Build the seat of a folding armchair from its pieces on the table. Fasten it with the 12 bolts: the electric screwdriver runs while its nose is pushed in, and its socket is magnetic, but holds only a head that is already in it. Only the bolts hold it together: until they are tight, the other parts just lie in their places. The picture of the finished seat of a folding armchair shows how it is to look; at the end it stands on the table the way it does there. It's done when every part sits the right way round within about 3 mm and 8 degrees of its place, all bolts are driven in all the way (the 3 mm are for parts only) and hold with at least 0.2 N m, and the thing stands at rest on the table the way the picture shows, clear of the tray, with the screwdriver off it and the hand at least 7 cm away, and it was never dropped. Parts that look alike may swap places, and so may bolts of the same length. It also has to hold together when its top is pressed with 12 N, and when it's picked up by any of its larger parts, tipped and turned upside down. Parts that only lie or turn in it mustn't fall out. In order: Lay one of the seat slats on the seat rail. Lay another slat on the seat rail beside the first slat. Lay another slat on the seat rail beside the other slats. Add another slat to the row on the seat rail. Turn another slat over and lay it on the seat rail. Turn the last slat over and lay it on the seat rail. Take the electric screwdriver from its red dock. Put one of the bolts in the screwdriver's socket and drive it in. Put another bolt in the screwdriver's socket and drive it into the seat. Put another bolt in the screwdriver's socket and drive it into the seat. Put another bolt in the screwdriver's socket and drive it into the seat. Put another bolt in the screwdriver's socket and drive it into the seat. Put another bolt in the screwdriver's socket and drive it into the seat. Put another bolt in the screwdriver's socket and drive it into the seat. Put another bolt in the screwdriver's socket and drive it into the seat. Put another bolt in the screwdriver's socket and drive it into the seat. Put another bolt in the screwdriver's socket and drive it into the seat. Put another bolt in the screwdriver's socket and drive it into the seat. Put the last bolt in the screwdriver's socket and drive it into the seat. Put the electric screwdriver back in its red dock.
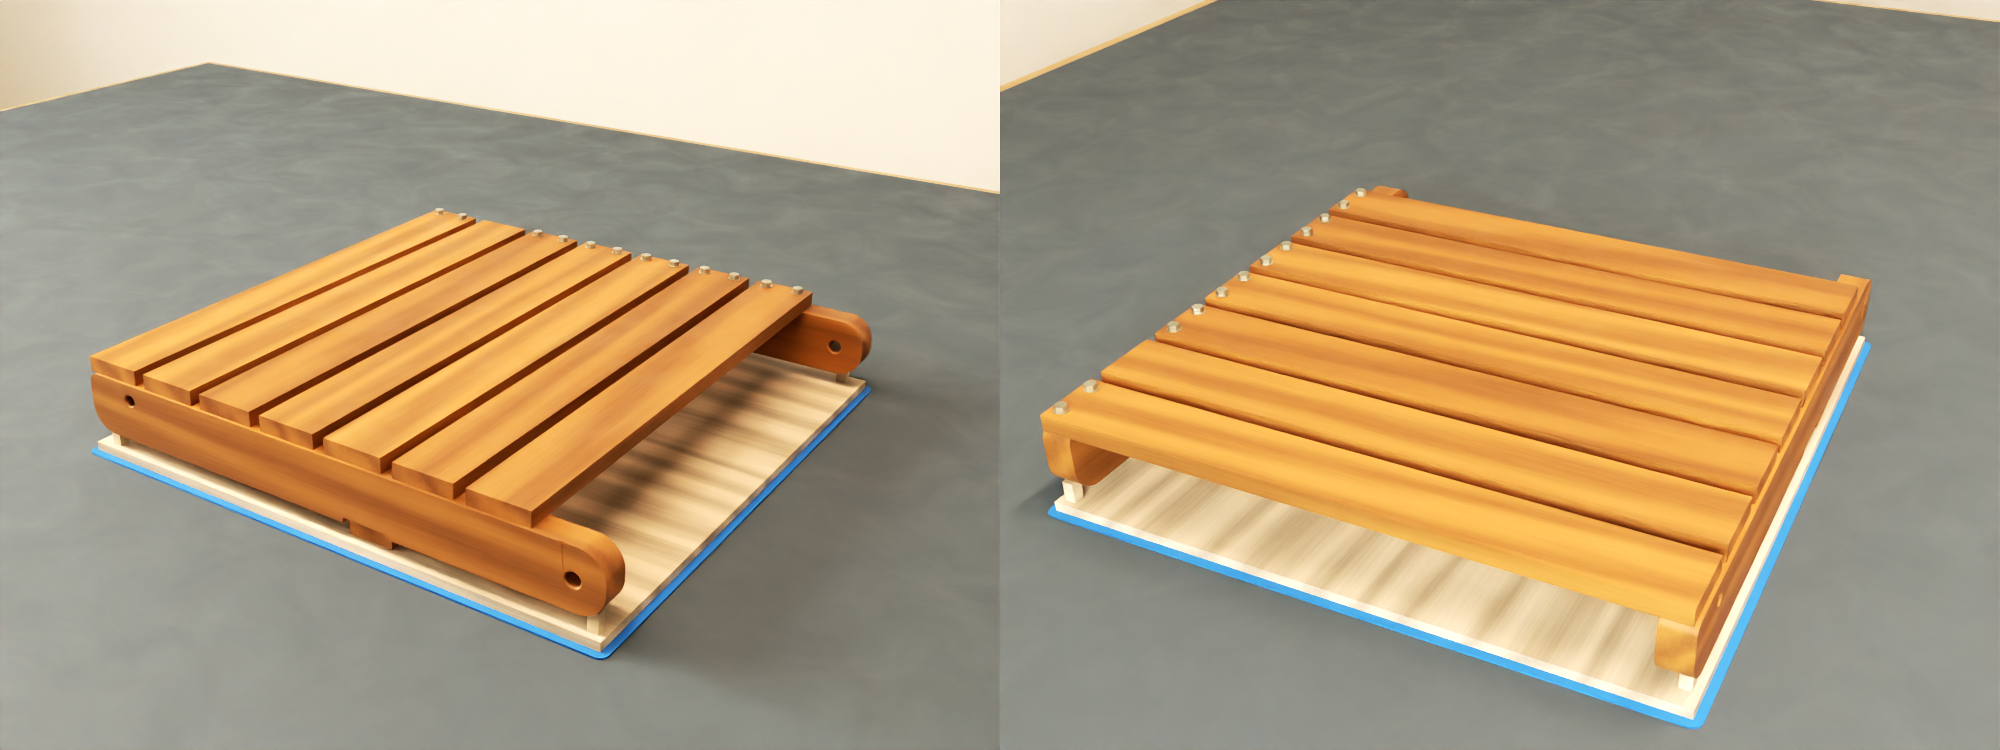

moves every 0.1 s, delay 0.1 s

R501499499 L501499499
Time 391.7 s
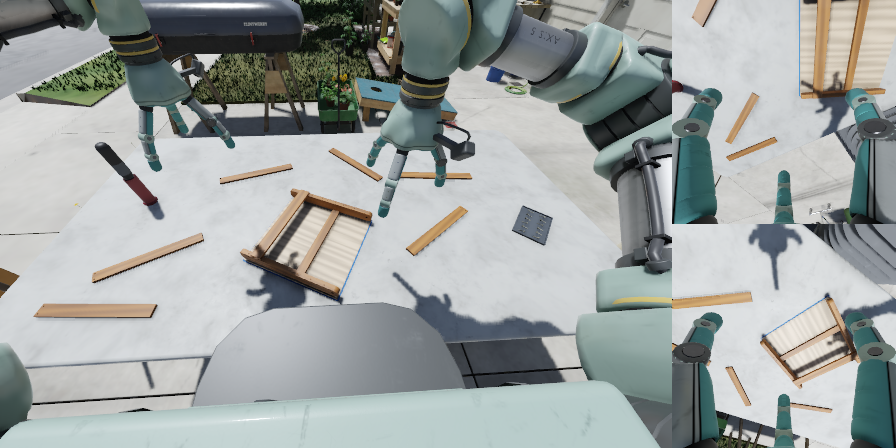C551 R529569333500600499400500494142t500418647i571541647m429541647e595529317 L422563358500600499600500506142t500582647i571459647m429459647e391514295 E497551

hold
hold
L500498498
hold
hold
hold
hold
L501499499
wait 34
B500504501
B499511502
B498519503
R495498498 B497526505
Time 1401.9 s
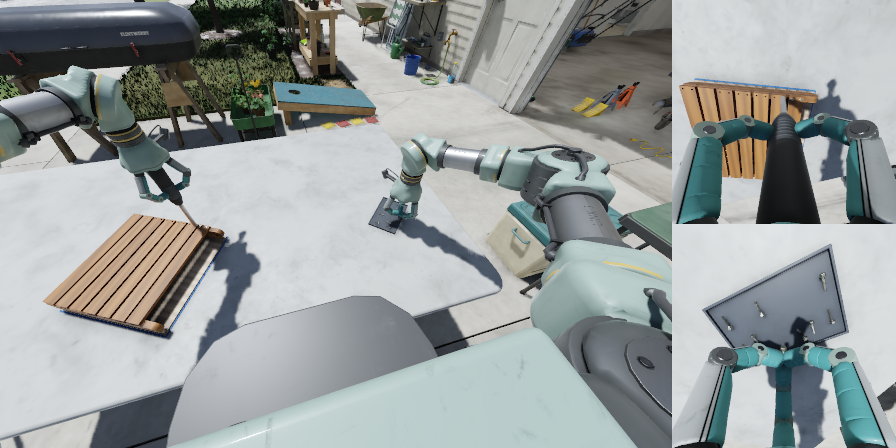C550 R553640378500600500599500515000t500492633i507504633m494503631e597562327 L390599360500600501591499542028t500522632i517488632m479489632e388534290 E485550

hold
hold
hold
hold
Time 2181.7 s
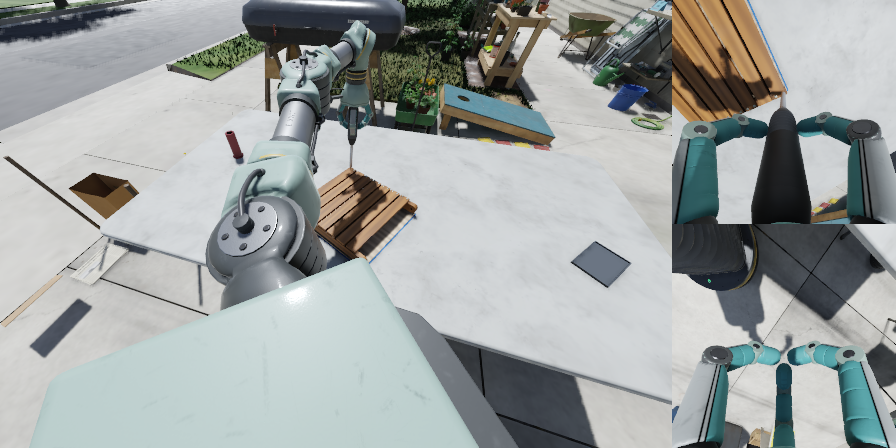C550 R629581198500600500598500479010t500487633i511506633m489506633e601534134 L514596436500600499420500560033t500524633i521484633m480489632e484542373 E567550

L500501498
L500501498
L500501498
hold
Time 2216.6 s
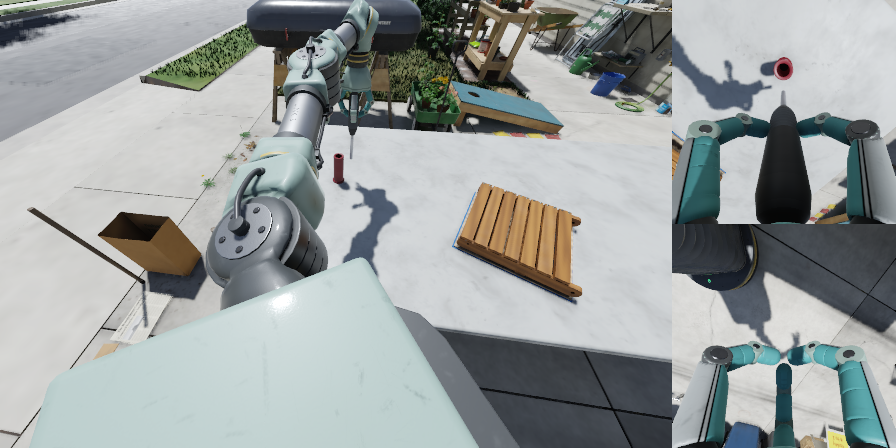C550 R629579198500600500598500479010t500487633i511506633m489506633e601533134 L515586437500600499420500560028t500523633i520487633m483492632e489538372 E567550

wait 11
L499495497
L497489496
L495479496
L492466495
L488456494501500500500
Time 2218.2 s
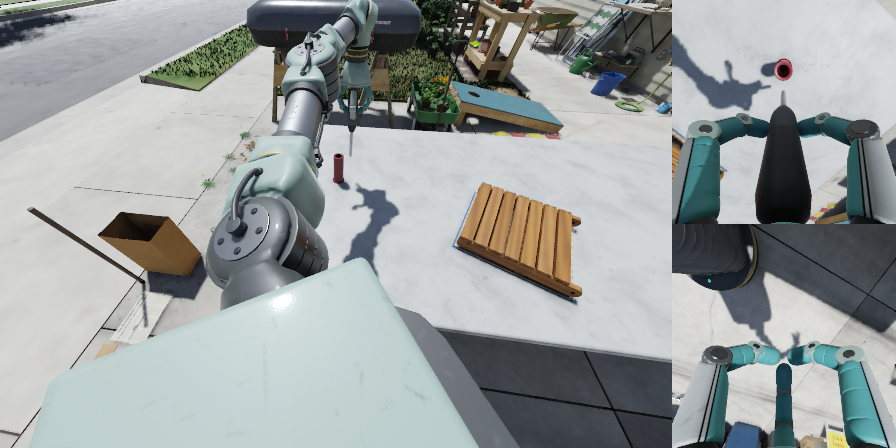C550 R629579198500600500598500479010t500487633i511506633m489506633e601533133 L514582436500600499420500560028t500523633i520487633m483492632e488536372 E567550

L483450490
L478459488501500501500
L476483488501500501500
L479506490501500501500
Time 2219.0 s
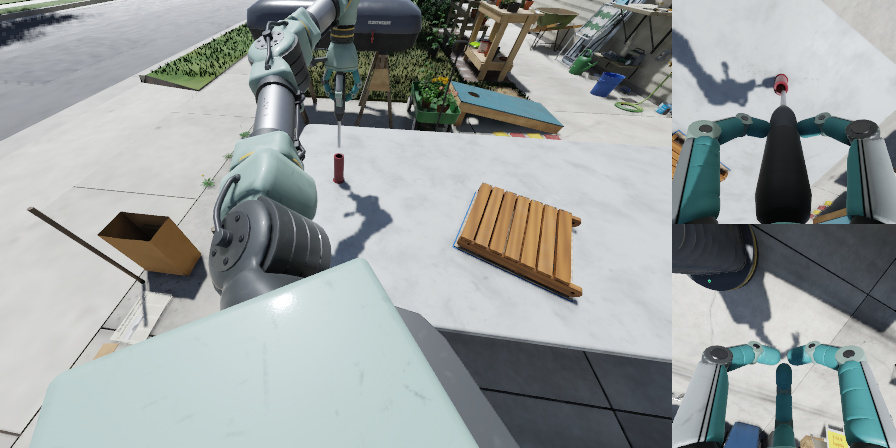C550 R629579198500600500598500479010t500487633i511506633m489506633e602533134 L503572432499600501420498560028t500523633i520487633m484492632e473532371 E567550

L500500498
hold
hold
hold
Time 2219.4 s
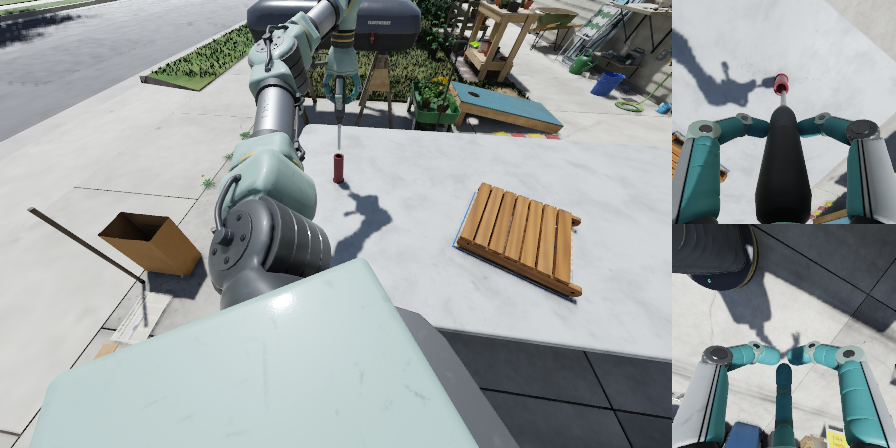C550 R629579198500600500598500479010t500487633i511506633m489506633e601533134 L503574433499600501420498560028t500523633i520487633m484492632e473534371 E567550

L499497498
hold
hold
hold
hold
hold
hold
hold
hold
hold
Lm518511486
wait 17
L499499498
L499502497
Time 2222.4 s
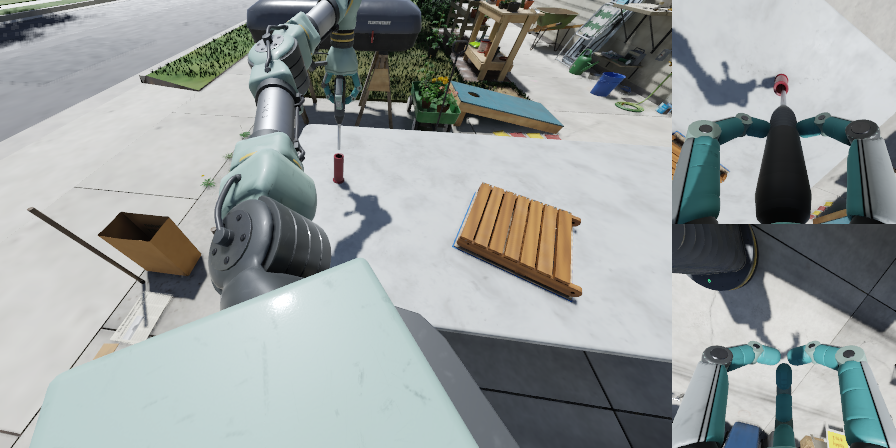C550 R629579198500600500598500479010t500487633i511506633m489506633e601533134 L503574433499600501420499560028t500523633i520487633m484492632e473534371 E567550

L499508496
L499516495500500499500
L498523495
L499528496
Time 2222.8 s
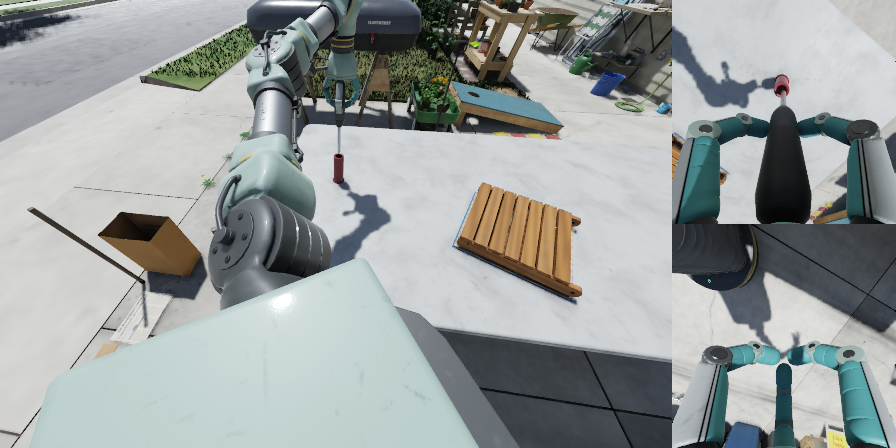C550 R629579198500600500598500479010t500487633i511506633m489506633e601533134 L503578432499600501420499560028t500523633i520487633m484492632e470536371 E567550

L499531497
L499531498
L499530499
L499528499
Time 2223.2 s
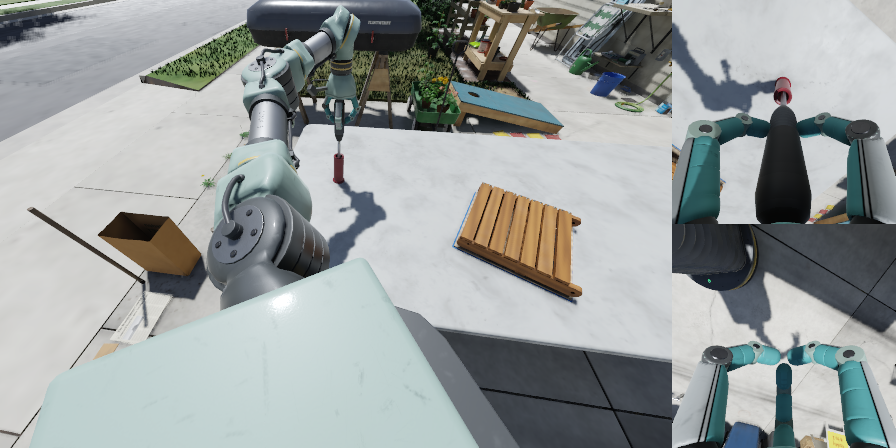C550 R629579198500600500598500479010t500487633i511506633m489506633e601533134 L503589432499600501420499560028t500523633i520487633m484492632e467542371 E567550

L499525499
L499518498
L499510498
L499503498
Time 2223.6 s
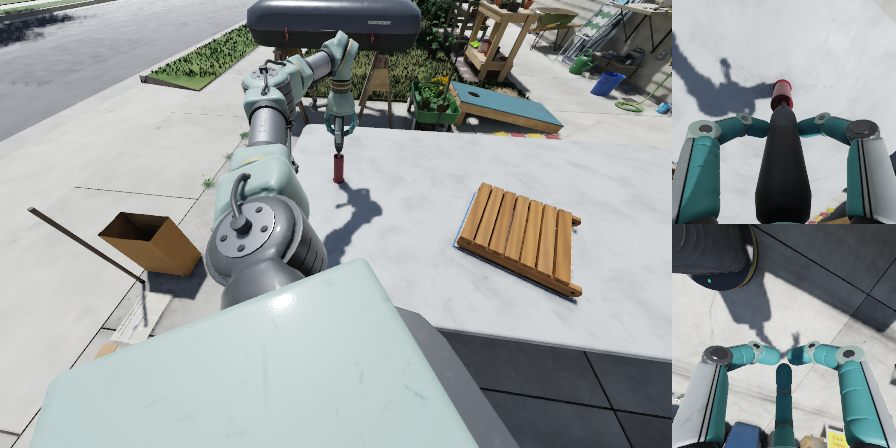C550 R629579198500600500598500479010t500487633i511506633m489506633e601533134 L503601432499600500420499560028t500523633i520487633m484492632e465546371 E567550

hold
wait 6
L500497498
L500499498
L500500498
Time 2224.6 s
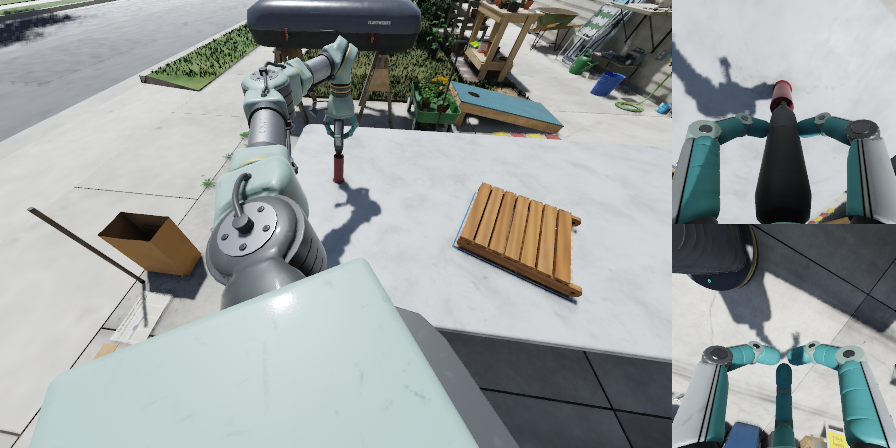C550 R629579198500600500598500479010t500487633i511506633m489506633e601533134 L503602432500600501420499560028t500523633i520487633m484492632e465547371 E567550

L499501498
L499501498
L499501498
L499501498
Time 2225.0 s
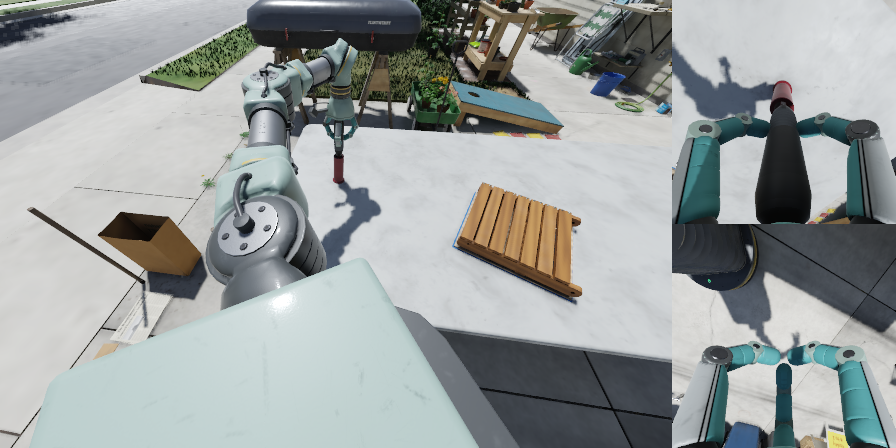C550 R629579198500600500598500479010t500487633i511506633m489506633e601533134 L503604432500600501420499560028t500523633i520487633m484492632e465547371 E567550

L499501499
L499501499
L500500499
L500500499
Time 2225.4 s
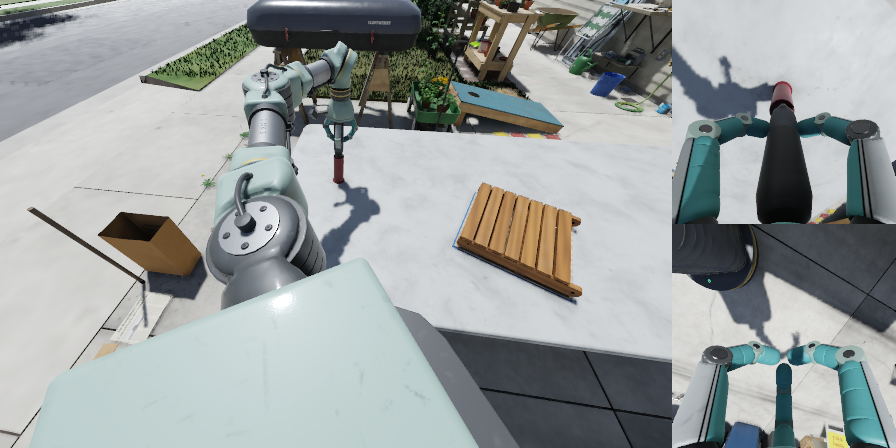C550 R629579198500600500598500479010t500487633i511506633m489506633e601533134 L503605432500600500420499560028t500523633i520487633m484492632e465547372 E567550

L499497499
hold
hold
hold
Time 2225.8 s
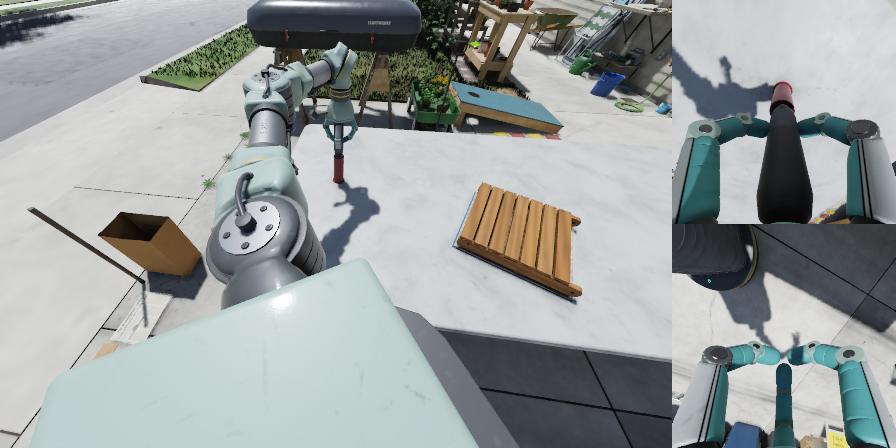C550 R629579198500600500598500479010t500487633i511506633m489506633e601533134 L503606432500600500420499560028t500523633i520487633m484492632e465547372 E567550

hold
L500497499
hold
Lm517511486
Li480512485
hold
L499498499500500500500t500489494i486509491m513508491
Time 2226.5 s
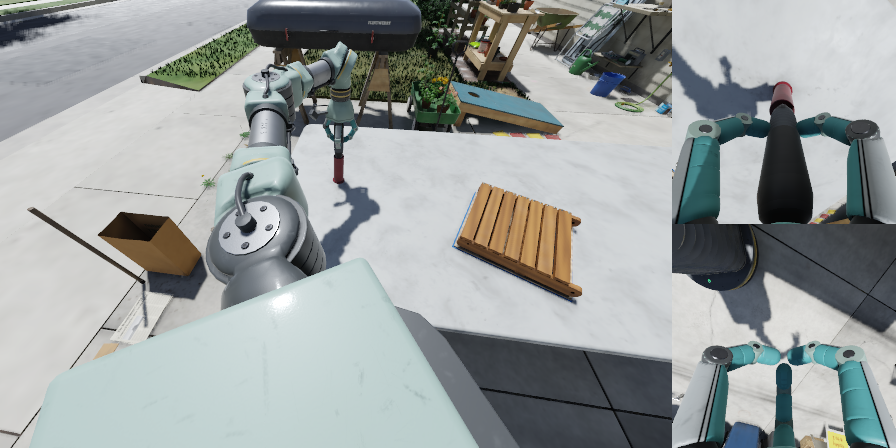C550 R629579198500600500598500479010t500487633i511506633m489506633e601533134 L503606432500600500420499560028t500523633i520487633m483492632e465547372 E567550

Lt500497499i495503498m504503498
Lt500501500i501500500m499500500
L500498499t500502500i502499500m498499500
Lt500503499i503499500m497498500
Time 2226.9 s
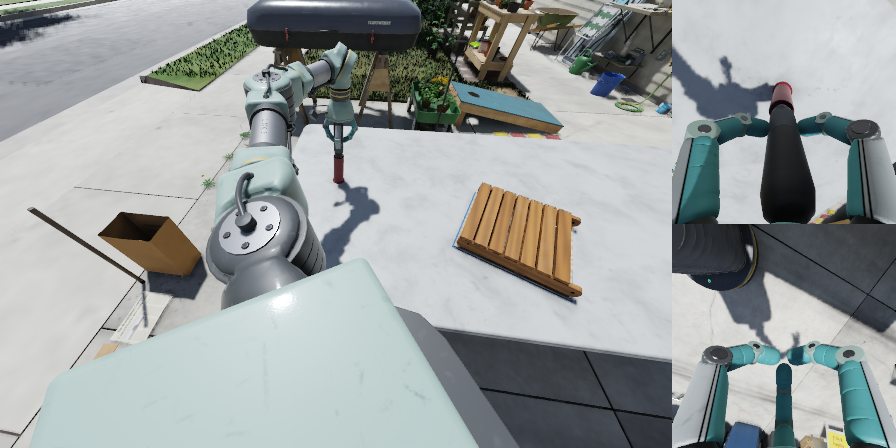C550 R629579198500600500598500479010t500487633i511506633m489506633e601533134 L503606432500600500420500560030t500524634i521487634m483491633e465547372 E567550

Lt500503499i502499499m498498499
hold
Lt500499500i500501500m497498500
Lt500503500i502499500m494496500
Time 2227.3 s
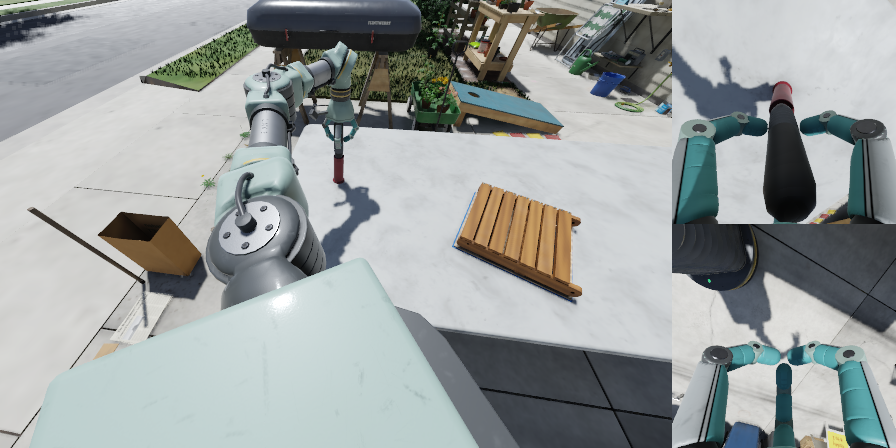C550 R629579198500600500598500479010t500487633i511506633m489506633e601533134 L503605432500600500420500560036t500528633i524485633m480489632e465547372 E567550

Lt500506501i505498501m492495501
hold
Lm496497501
Lt500502501i504498503m496497504
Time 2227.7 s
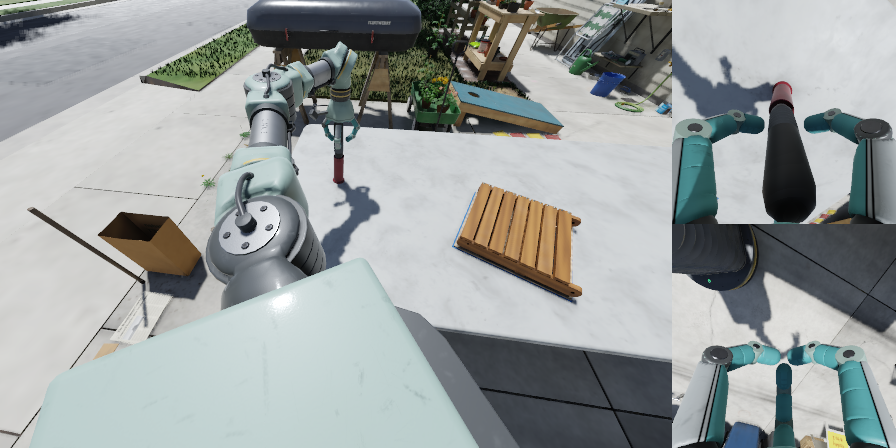C550 R629579198500600500598500479010t500487633i511506633m489506633e601533134 L503606432500600500420500560048t500533634i528484634m472485633e466547372 E567550

Lt500504507i507496508m493496509
Lt500507508
Lt500506506m497498504
Lt500503502
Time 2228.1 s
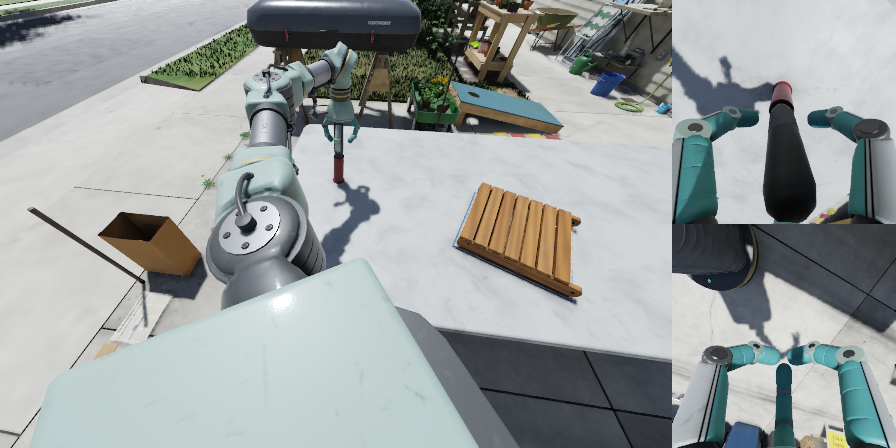C550 R629579198500600500598500479010t500487633i511506633m489506633e601533134 L503606432500600500420500560063t500539641i535480641m465480642e465547372 E567550

Lt500503501
Lt500499500
hold
L499497498t500499499
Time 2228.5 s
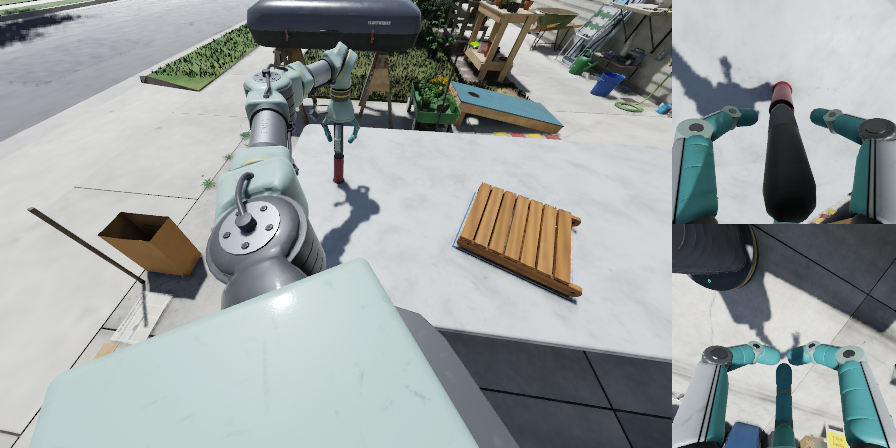C550 R629579198500600500598500479010t500487633i511506633m489506633e601533134 L503606432500600500420500560065t500540642i535480642m465480642e466547372 E567550

L499493498
L499486498t500501501i500500501m499500501
L499475498
L499465498t500502502i501500502m499499502
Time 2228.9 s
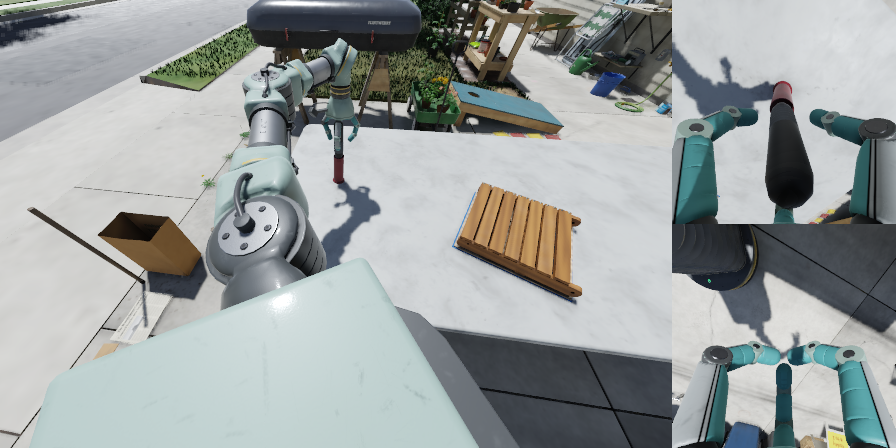C550 R629579198500600500598500479010t500487633i511506633m489506633e601533134 L503604432500600500420500560065t500540642i535480642m465480642e465547372 E567550

L500460500t500501501
L501459501t500501501i501499501
L501458501m500500501
L501458500t500501501i501499501m499500501
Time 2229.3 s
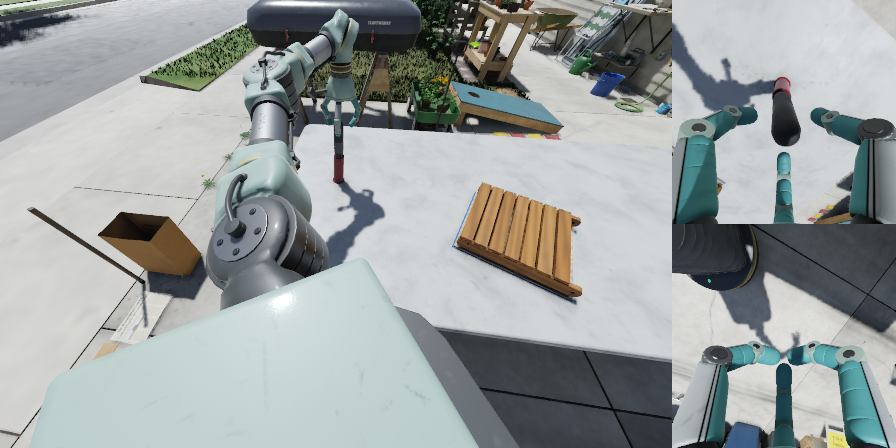C550 R629579198500600500598500479010t500487633i511506633m489506633e601533134 L503588433500600500420500560068t500542644i536479644m464479644e467543372 E567550

L501459497t500501501
L500462495
L499471496
L499481497e508485498
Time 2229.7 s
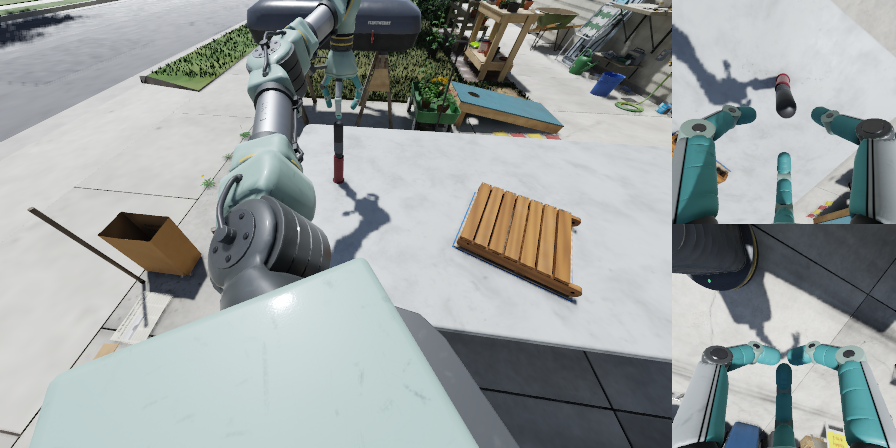C550 R629579198500600500598500479010t500487633i511506633m489506633e601533134 L503575432500600500420500560070t500543645i537478645m463479645e471536371 E567550

L499490498
hold
hold
hold
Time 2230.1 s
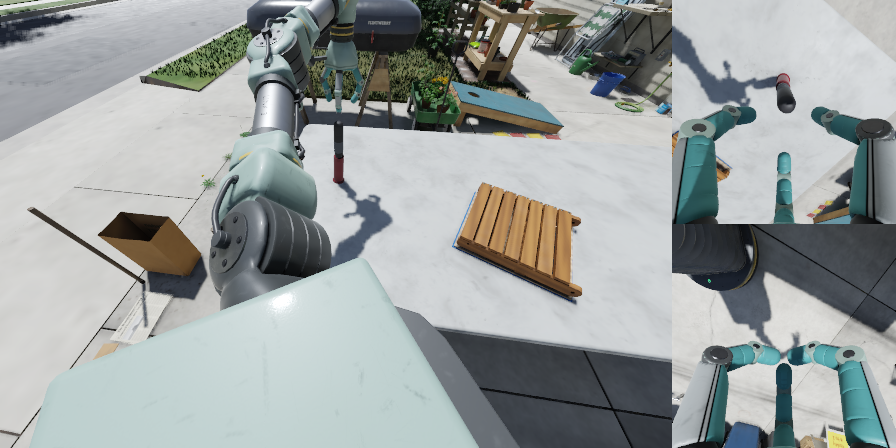C550 R629579198500600500598500479010t500487633i511506633m489506633e601533134 L503571432500600500420500560070t500543645i537478645m463479645e473532371 E567550

hold
hold
hold
hold
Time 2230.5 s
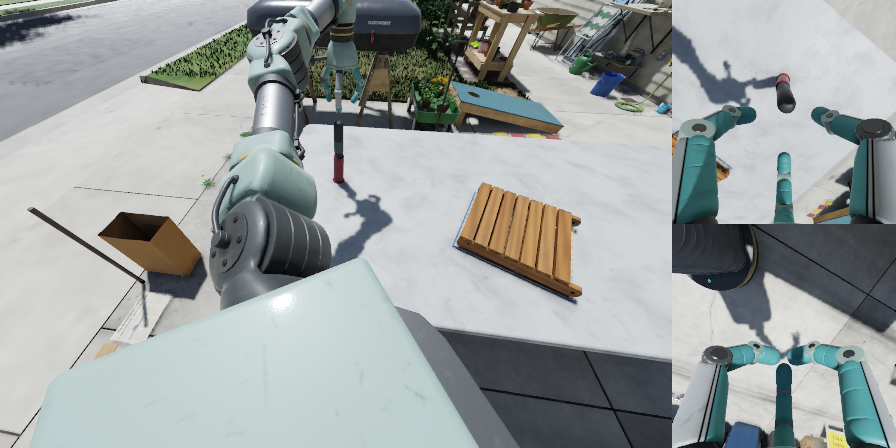C550 R629579198500600500598500479010t500487633i511506633m489506633e601533134 L503571432500600500420500560070t500543645i537478645m463479645e473532371 E567550

hold
hold
hold
hold
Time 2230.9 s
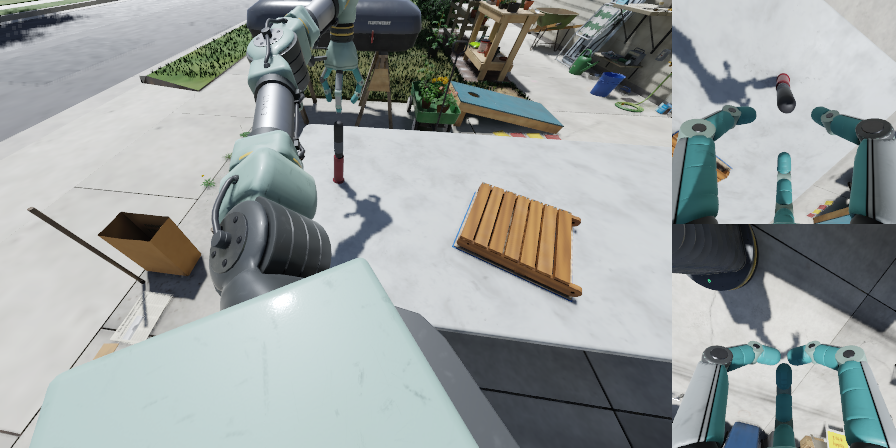C550 R629579198500600500598500479010t500487633i511506633m489506633e601533134 L503571432500600500420500560070t500543645i537478645m463479645e473532371 E567550

done
